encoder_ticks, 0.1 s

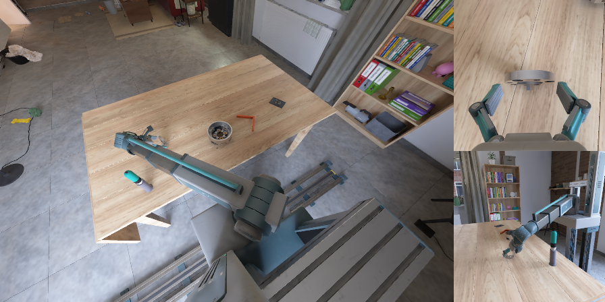R joints -31 79 134 126 -38 -91 109, 695 228 49, 18 -62 -76, -96 -28 0, 96. Torso joints 630. Base. Camera 14 136 844, 45 -26 -85, -50 -87 0
1690,2947,134,126,1611,1012,3285,96,630,0,0,2048

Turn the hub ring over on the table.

1693,2943,134,126,1610,1017,3285,96,630,0,0,2048
